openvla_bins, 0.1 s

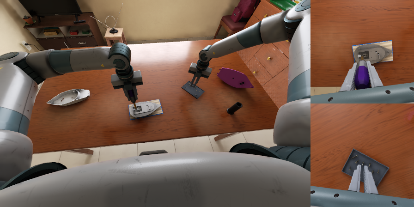R 281 -137 825, -1 51 86, 91 37 -21, 10. L -125 -33 615, -1 51 86, 97 -19 12, 29. Base. Camera 683, 0 -50 -86

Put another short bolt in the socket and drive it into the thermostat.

128 128 129 128 128 128 20 128 128 128 128 128 128 38 128 128 128
